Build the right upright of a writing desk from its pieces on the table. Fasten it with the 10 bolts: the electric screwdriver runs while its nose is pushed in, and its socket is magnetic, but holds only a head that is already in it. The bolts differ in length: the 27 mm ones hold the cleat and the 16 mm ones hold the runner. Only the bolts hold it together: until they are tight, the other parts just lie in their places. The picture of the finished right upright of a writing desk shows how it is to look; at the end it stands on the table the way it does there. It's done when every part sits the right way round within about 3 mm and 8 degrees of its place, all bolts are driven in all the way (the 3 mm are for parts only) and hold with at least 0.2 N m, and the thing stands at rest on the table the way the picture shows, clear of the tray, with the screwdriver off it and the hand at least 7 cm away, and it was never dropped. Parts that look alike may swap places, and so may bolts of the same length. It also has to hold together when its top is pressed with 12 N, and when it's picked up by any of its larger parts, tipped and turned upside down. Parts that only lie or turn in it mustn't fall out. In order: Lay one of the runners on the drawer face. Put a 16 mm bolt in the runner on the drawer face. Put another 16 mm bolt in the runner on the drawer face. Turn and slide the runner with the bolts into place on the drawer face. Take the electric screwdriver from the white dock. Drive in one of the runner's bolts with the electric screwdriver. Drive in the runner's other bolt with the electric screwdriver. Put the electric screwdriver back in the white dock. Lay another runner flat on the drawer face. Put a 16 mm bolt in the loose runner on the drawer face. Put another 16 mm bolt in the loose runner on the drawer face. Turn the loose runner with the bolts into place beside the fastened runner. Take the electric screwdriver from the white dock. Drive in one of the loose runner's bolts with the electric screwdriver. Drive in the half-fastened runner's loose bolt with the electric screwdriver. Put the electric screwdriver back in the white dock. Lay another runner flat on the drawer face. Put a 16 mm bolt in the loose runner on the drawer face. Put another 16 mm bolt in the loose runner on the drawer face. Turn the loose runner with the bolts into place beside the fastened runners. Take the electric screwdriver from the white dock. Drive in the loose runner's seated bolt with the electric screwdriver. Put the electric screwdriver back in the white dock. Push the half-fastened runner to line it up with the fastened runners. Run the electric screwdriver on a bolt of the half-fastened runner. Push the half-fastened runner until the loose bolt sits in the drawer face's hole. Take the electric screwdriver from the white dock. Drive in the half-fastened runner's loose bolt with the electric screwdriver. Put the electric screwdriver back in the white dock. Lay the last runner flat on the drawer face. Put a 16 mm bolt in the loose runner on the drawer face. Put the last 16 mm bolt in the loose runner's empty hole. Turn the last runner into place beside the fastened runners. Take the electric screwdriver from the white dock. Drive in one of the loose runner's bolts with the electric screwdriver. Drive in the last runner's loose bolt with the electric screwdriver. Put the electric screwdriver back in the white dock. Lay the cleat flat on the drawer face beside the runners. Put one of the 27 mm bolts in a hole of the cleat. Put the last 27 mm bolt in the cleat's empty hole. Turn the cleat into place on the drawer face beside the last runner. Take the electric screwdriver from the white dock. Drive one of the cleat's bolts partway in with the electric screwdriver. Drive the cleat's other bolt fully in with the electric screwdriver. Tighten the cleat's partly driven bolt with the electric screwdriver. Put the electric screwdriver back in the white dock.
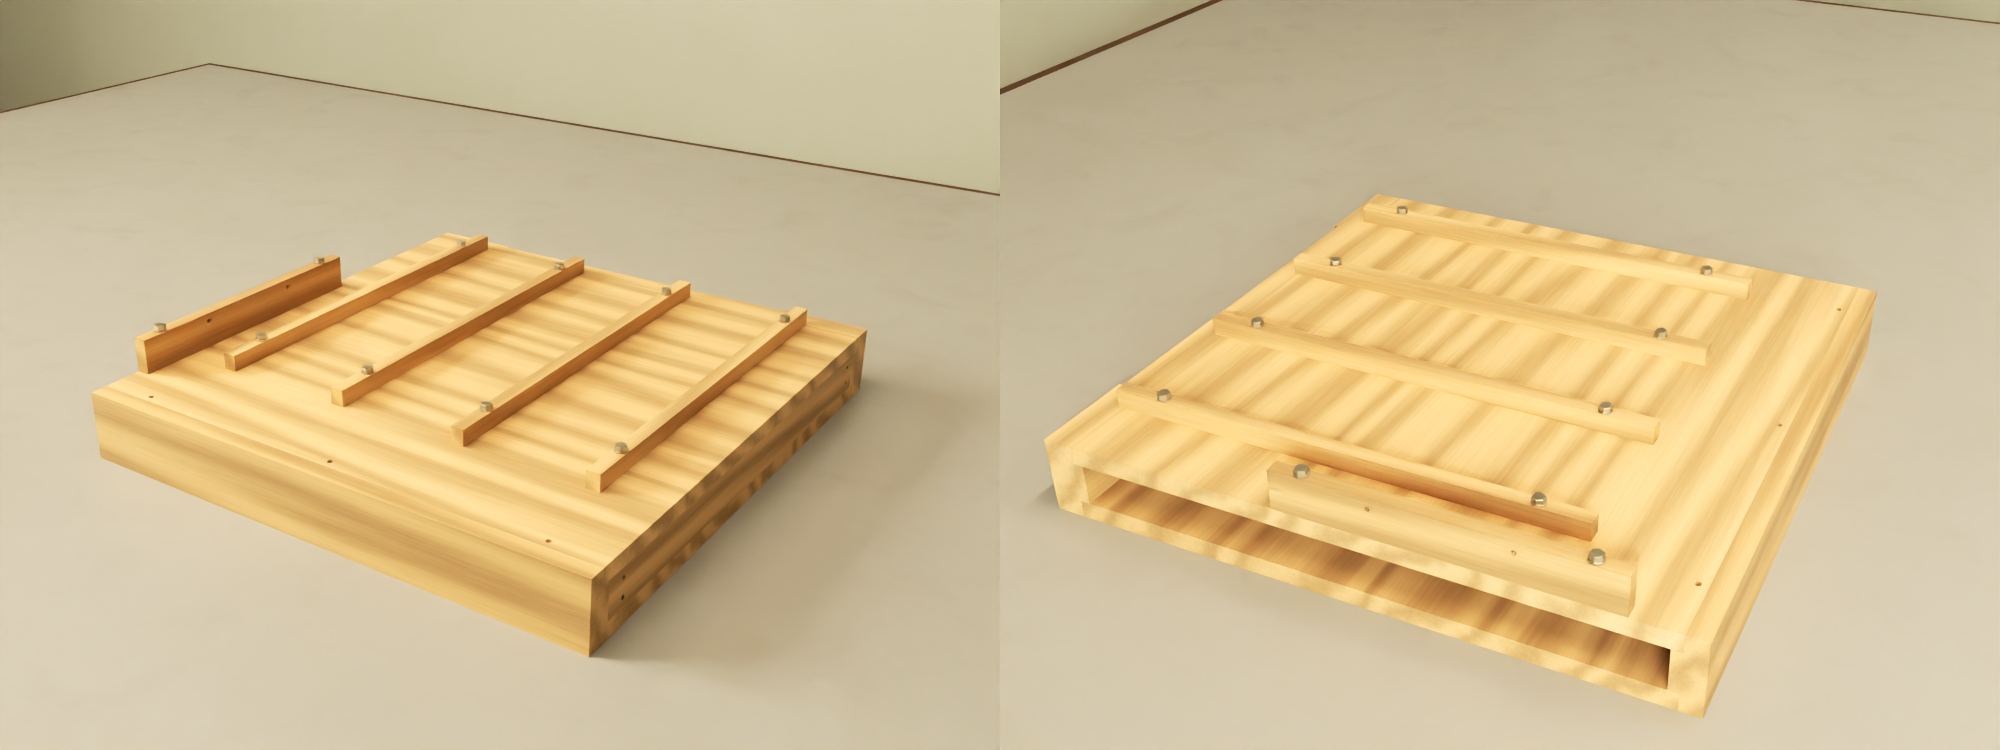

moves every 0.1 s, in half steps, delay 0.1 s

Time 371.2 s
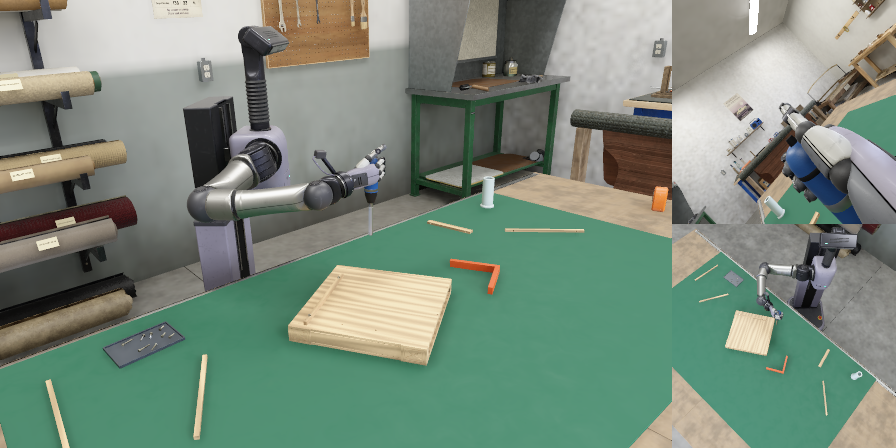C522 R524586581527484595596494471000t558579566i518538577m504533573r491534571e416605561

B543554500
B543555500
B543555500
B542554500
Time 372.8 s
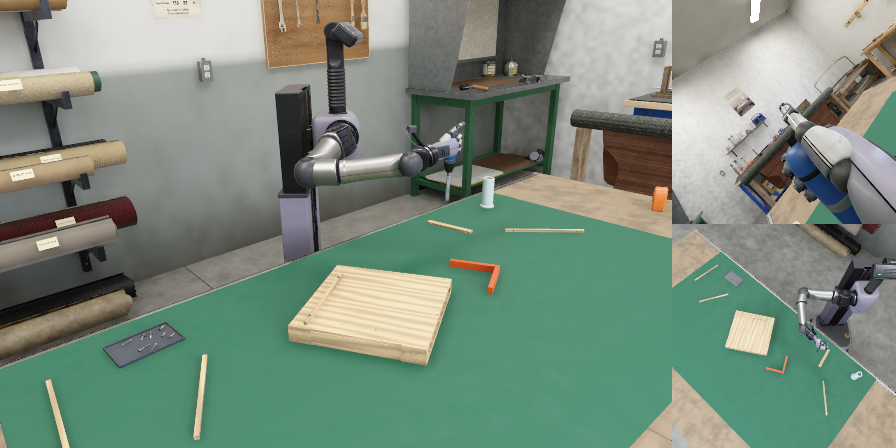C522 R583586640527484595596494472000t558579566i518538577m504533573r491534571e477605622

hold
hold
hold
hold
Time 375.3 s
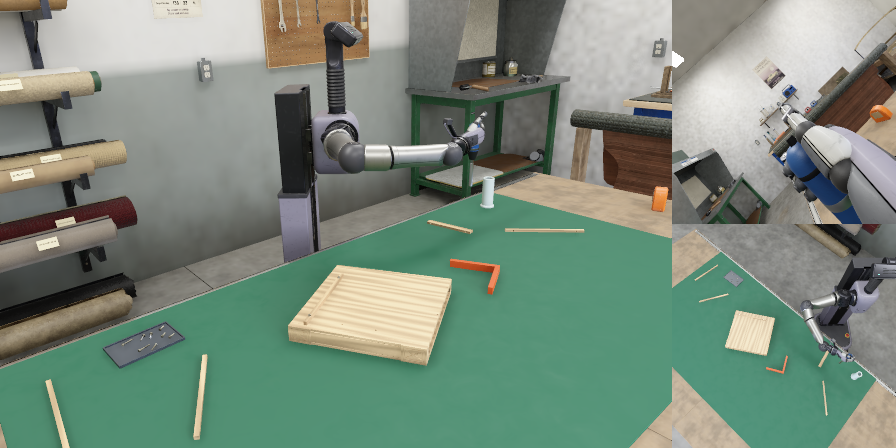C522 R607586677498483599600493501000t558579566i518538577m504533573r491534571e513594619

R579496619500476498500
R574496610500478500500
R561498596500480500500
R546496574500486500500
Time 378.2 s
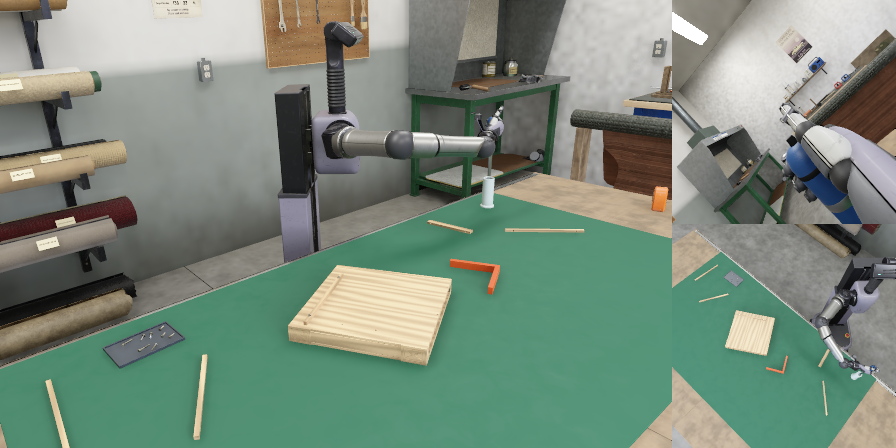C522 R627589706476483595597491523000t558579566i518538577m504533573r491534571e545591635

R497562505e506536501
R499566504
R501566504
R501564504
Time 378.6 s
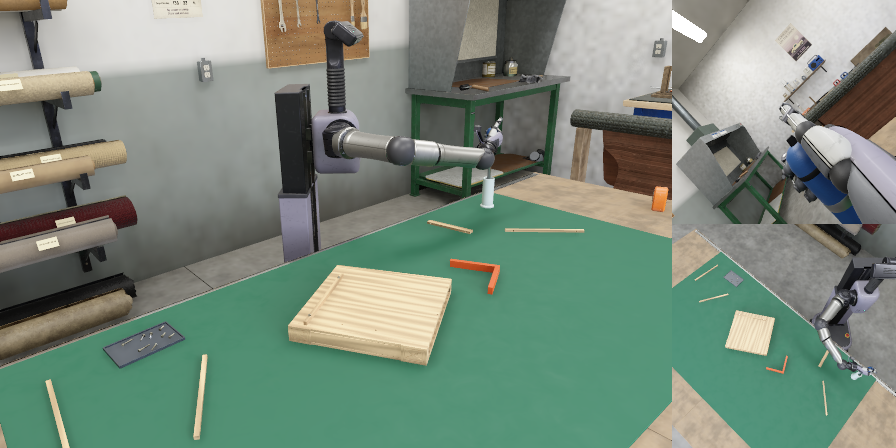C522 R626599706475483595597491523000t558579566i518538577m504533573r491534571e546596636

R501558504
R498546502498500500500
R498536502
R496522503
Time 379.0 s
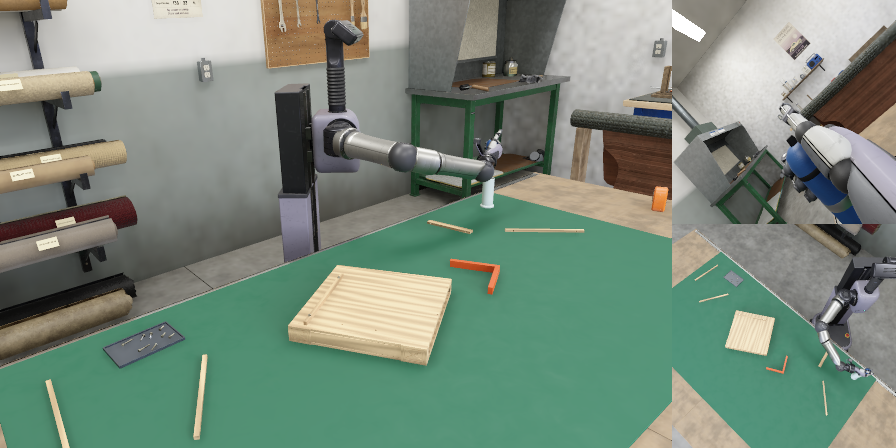C522 R627609706475483595597491523000t558579566i518538577m504533573r491534571e547601637

hold
hold
R498500502
hold
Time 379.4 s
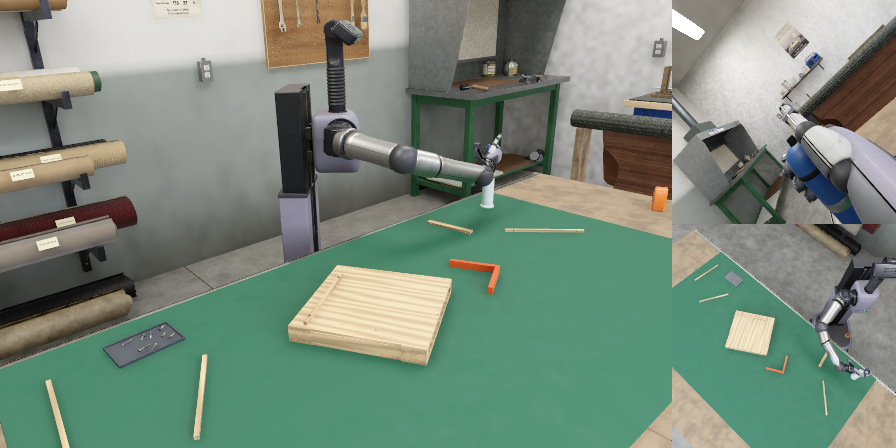C522 R627612706476483595597492523000t558579566i518538577m504533573r491534571e548602637

R498498502
hold
R496498503
R496502503
R496506501
R496510501
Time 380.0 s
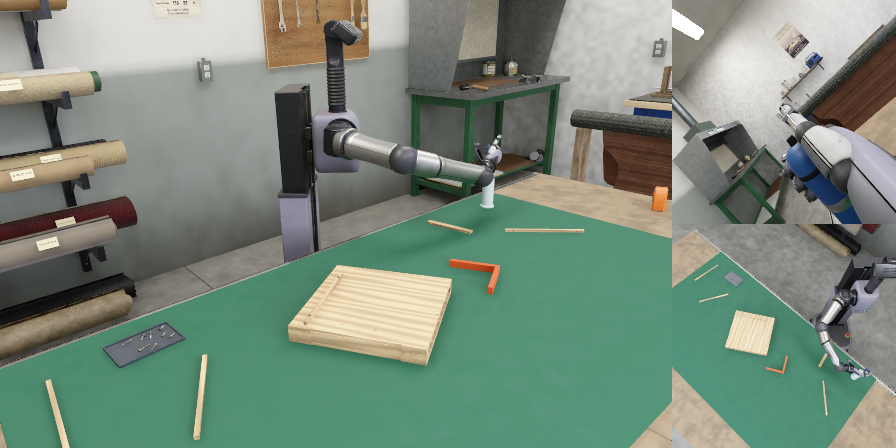C522 R627613706475483595597492523000t558579566i518538577m504533573r491534571e548603637

R496510501
R498508502
R498504502
hold
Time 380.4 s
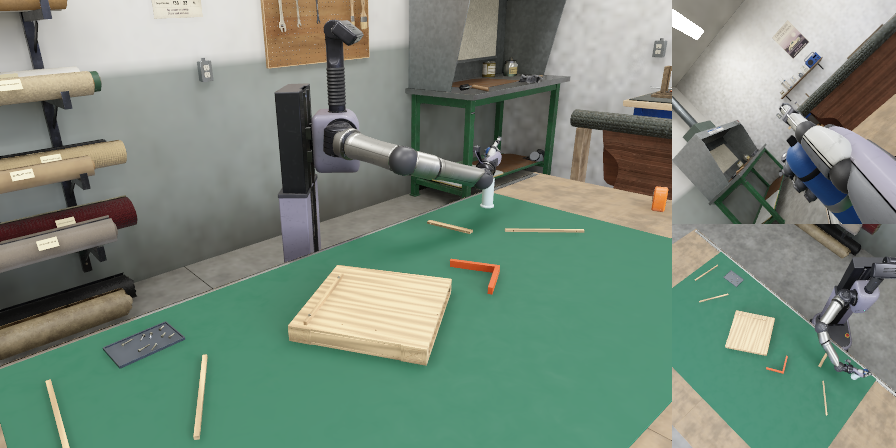C522 R627615706476483595597492523000t558579566i518538577m504533573r491533571e548603637

R498500502
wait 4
Ri500499496m500500495r500500496
R498498502i500504501m500505502r500505503
Ri501515507m500521515r499517513
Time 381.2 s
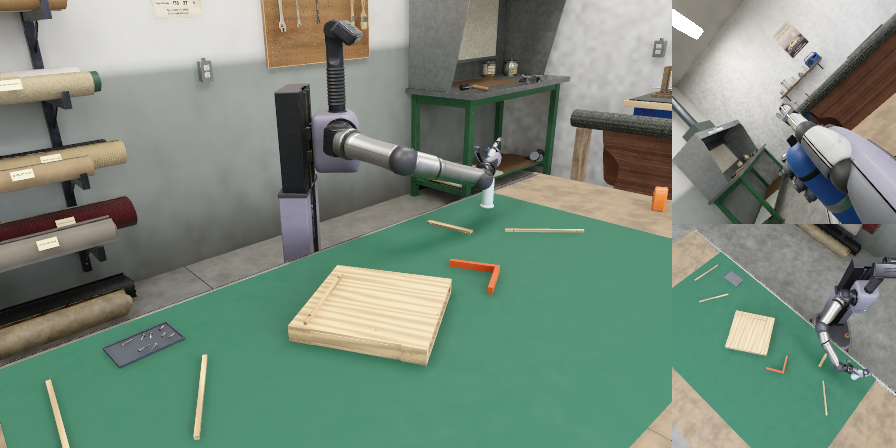C522 R627615706476483596597492523000t558579566i518538577m504533573r491534571e548604638

Ri501526510m500533518r498529516
Rm500533515r498525513
Ri502517504m500520507r499515506
Ri501508501r500508502
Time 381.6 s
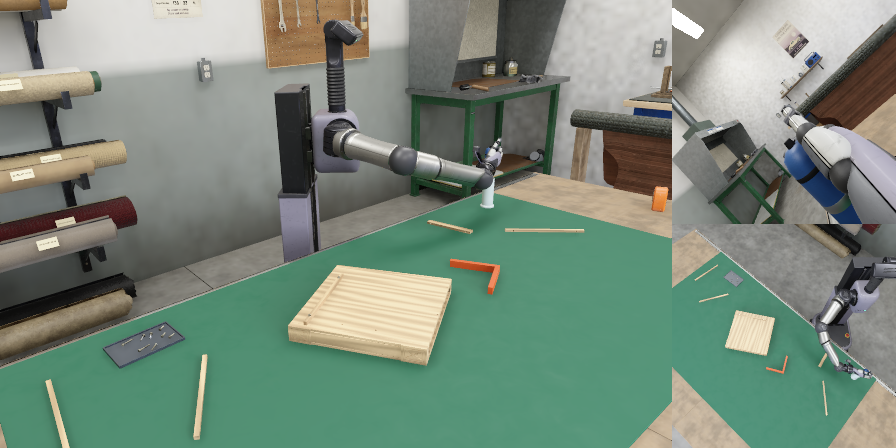C522 R627615706476484596597492523000t554580567i519563587m504566592r489561588e548603638

R498500502i500503500r500504500
hold
hold
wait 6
R506498497
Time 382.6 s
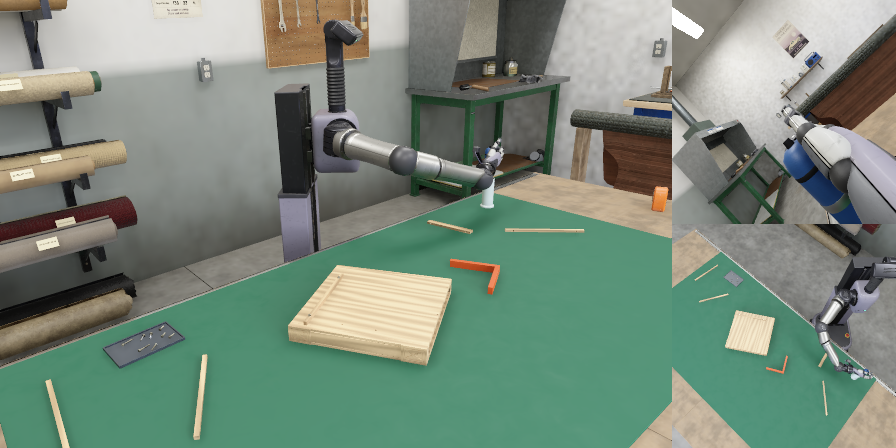C522 R627615706475484596597492523000t554580567i519568588m504570593r489566589e548604638

R519498489
R529480479
R535452474
R527420476
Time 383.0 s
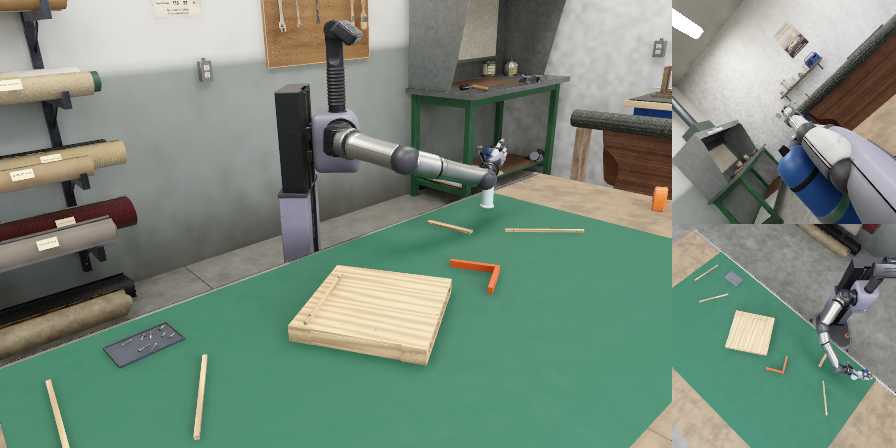C522 R630614704475484596597492524000t554580567i519568588m504570593r489566589e549603639

R513396482
R505380491
R500372498
R501376504
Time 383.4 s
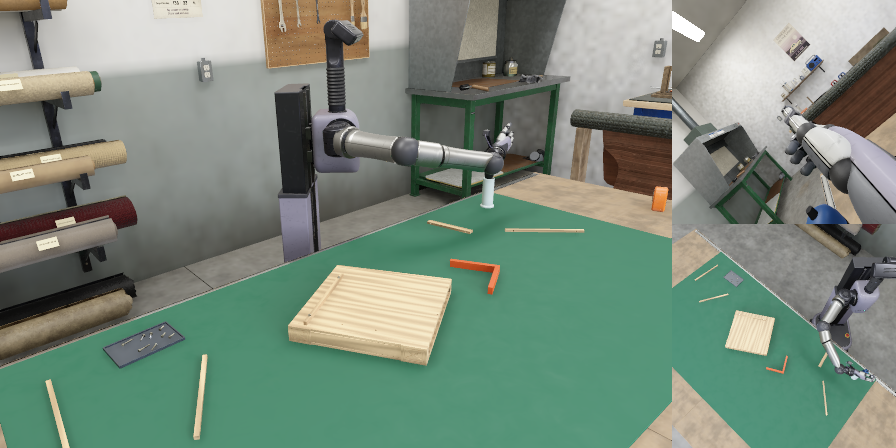C522 R632598701475484596597492524000t554581567i519568588m504570593r489566589e550597639

R501386504
R501414504
R499448504
hold
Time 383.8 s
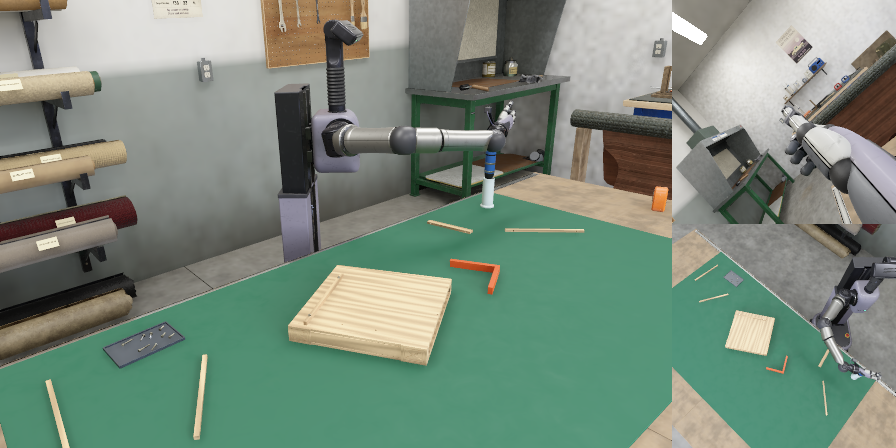C522 R633582701475484596597492524000t554581567i519568588m504570593r489566589e549588639

hold
hold
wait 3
R493498505498498498500
R484496513493494497500
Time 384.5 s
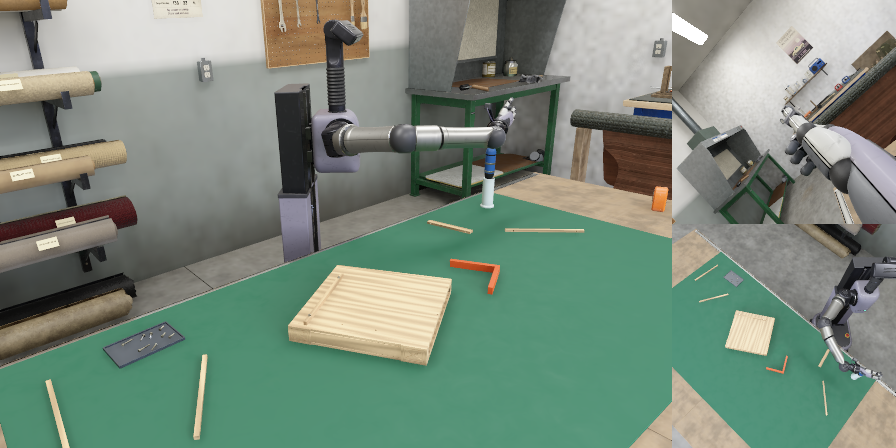C522 R633580701475483596597492523000t554581567i519568588m504570593r489566589e548587639

R469492521485488494500e493492495
R450492530476480491500
R433492537466474489500e486482490
R419496539455468485500e482476489
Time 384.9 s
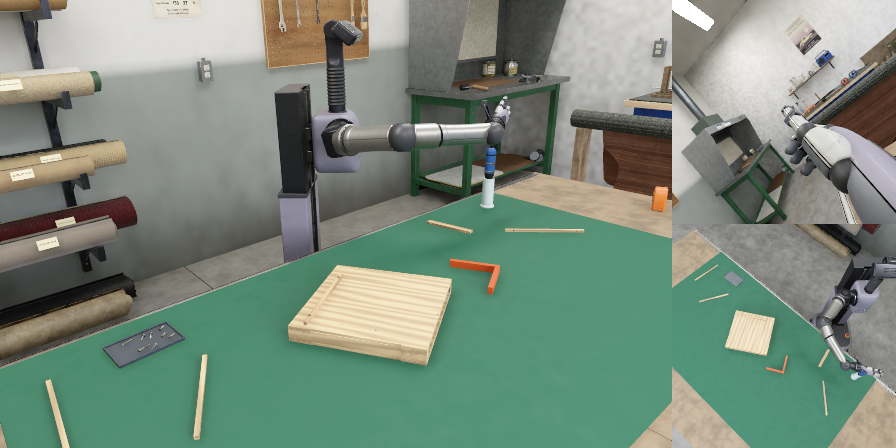C522 R627580704468492595595491531000t554581567i519568588m504570593r489566589e548586638

R409502538445466482500e478472487
R404512531436466479500e474468488
R402520519426470479500e470464486
R408528506418474478500e465464485
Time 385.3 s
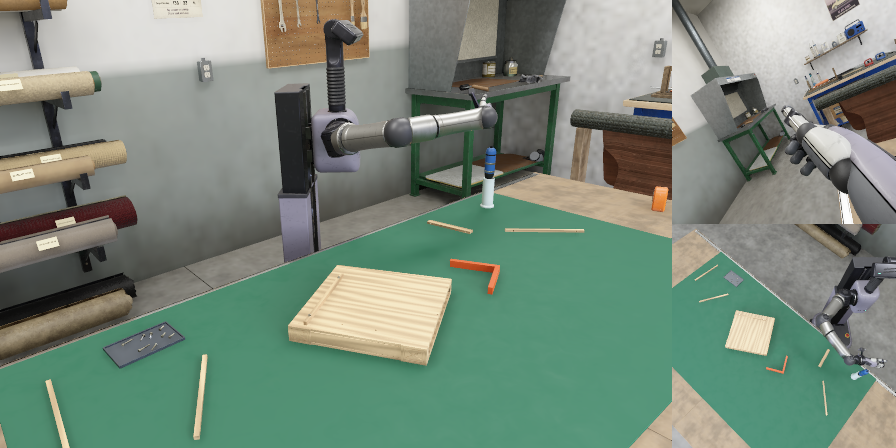C522 R613582710453523585587494550000t554581567i519568588m504570593r489566589e544582636

R417532488411482475500e463462485
R433532472409492472500e461464486
R451528455408502466500e459466486
R467518442409510463500e461470486
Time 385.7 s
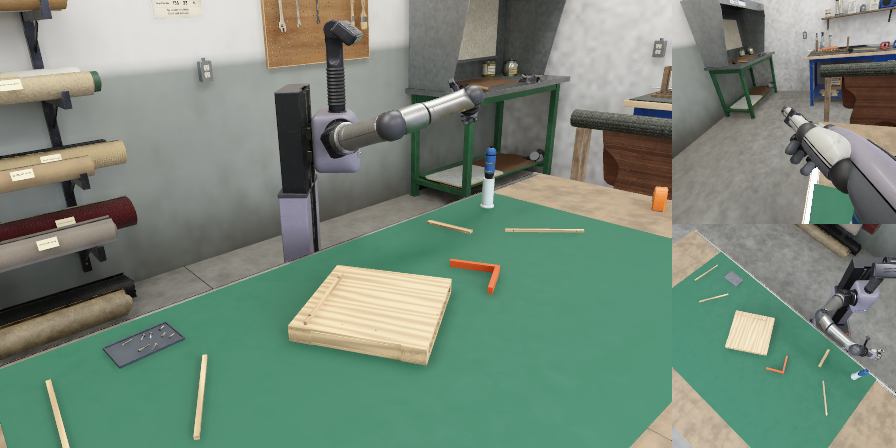C522 R600588707451564560582509557000t554581567i519568588m504570593r489566589e539576634

R482504434415518460500e462472488
R495492430421524458500e464476489
R503478429431528456500
R506468434441530458500e468482491
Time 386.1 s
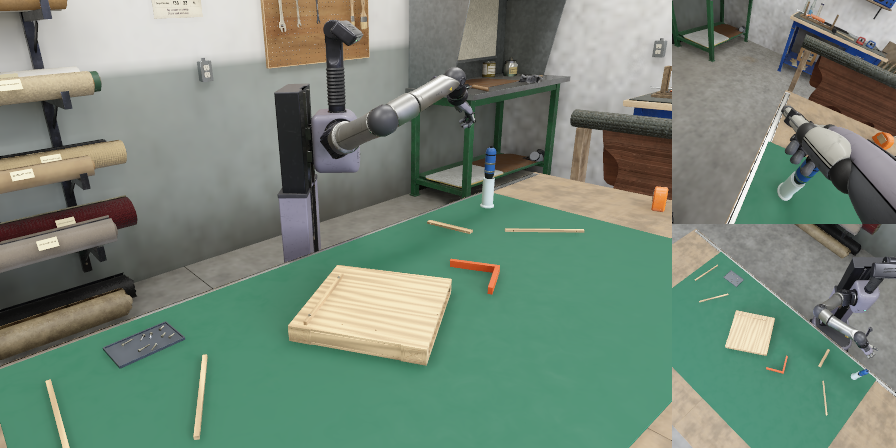C522 R597591696472592527589514543000t554581567i519568588m504570593r489566589e532572632

R505464443454528463500
R505466455465524467500
R505470467474518474500e485494494
R503480479
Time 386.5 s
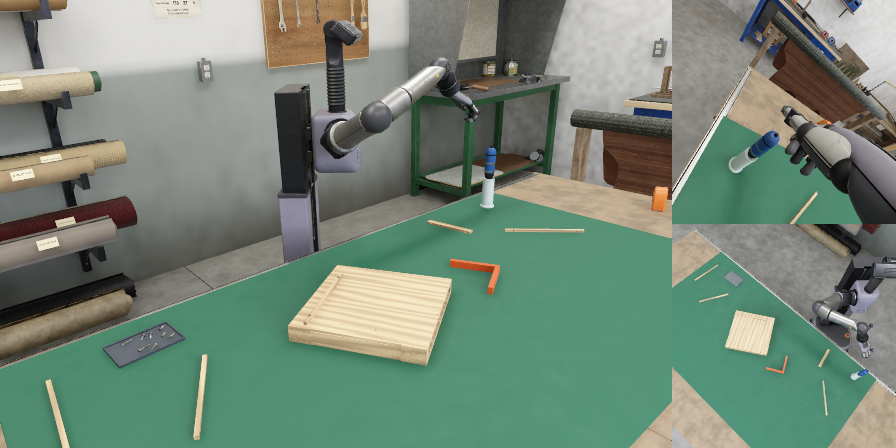C522 R599586686494600505596504527000t554581567i519568588m504570593r489566589e528569630

R501488492491506491500
hold
hold
hold
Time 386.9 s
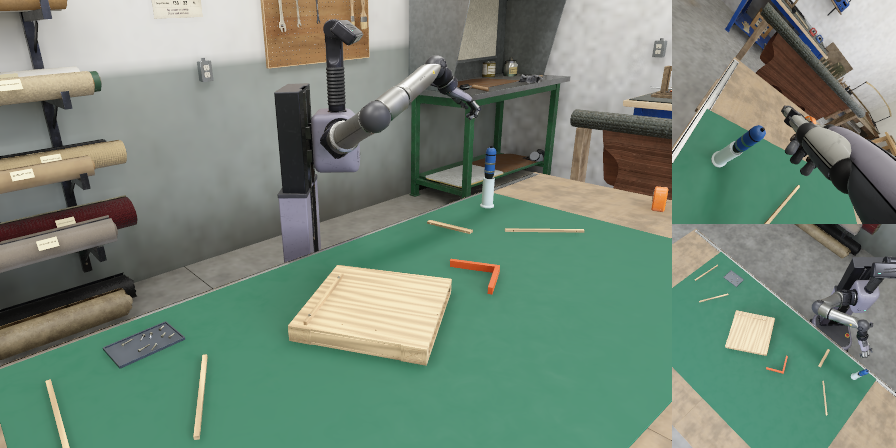C522 R600584684500600500597500523000t554581567i519568588m504570593r489566589e527568630

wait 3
E494499
E475498
E446496
E414494
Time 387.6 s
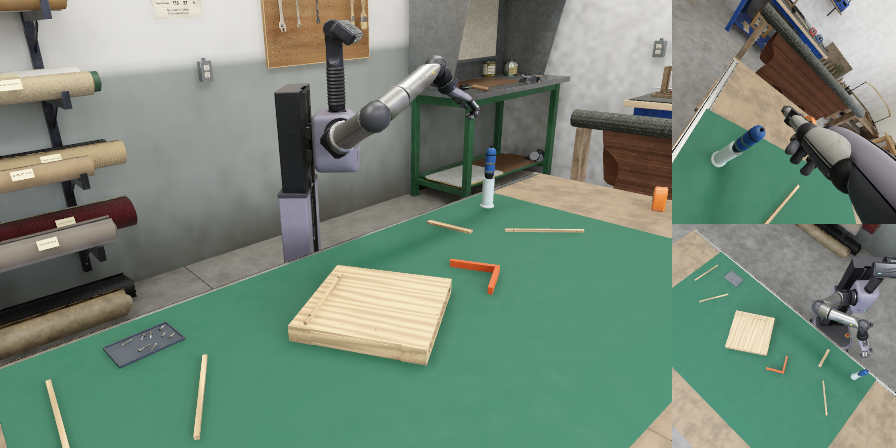C522 R600584684500600500597500523000t554581567i519568588m504570593r489566589e527568630

E385492
E363491
E348490
E344489
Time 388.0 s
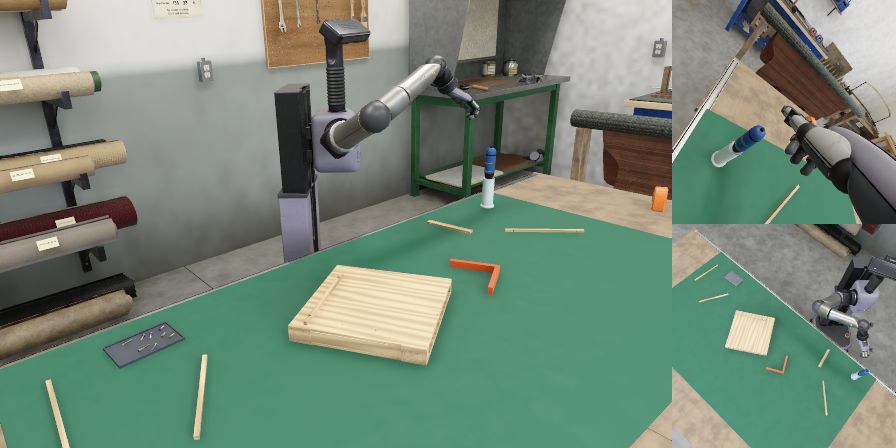C522 R600584684500600500597500523000t554581567i519568588m504570593r489566589e527568630

E349489
E363490
E386492
E417494
